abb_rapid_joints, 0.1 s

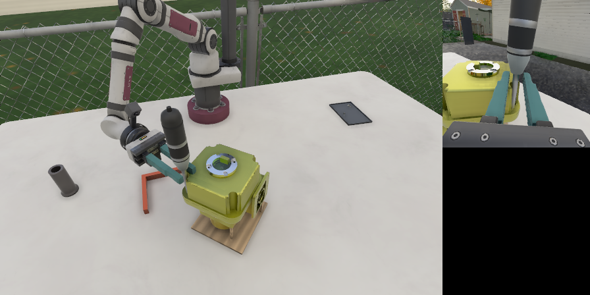R joints 41 54 97 70 98 -1, 516 -134 205, 81 59 -4, 59 -81 0, 22. Camera 866 -125 561, -74 15 -65, 22 97 -4
MoveAbsJ [40.7,53.6,97.3,70.1,97.8,-1.3], vmax, fine, tool0;
g_MoveTo 22.5;

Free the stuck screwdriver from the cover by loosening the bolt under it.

MoveAbsJ [38.8,49.5,108.0,83.4,93.7,-6.9], vmax, fine, tool0;
